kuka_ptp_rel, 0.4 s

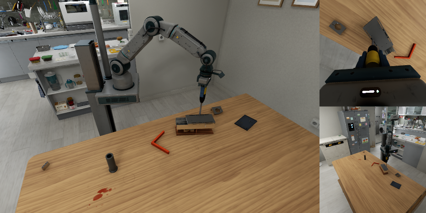R joints 26 40 -6 79 5 61 1, 579 -295 271, 1 0 -100, -55 -83 0, 34. Torso joints 571. Base. Camera 246 -1139 811, 6 81 -59, 100 -9 -2

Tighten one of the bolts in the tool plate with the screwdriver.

PTP_REL {A1 -0.02, A2 0.36, A3 0.02, A4 0.11, A5 0.03, A6 -0.42, A7 0.01}
GRIP(24.4)
